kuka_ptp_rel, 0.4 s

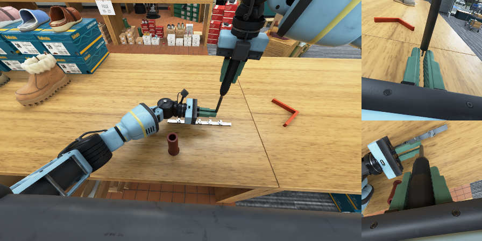R joints 134 26 -87 82 -78 101 67, 558 -131 1023, -2 1 -100, -17 -99 -1, 27. L joints 81 11 -64 64 -40 48 -93, 560 -120 848, -5 -100 -4, -100 5 0, 8. Torso joints 363. Base. Camera 204 4 1256, 60 3 -80, 5 -100 0

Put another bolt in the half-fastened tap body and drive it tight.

R: PTP_REL {A1 -0.22, A2 0.07, A3 -0.07, A4 0.11, A5 -0.08, A6 -0.14, A7 0.01}
R: GRIP(0.0)
L: PTP_REL {A1 5.57, A2 6.09, A3 -7.31, A4 5.30, A5 -4.62, A6 -2.66, A7 9.33}
L: GRIP(18.2)
SET_torso({t1 1.5})
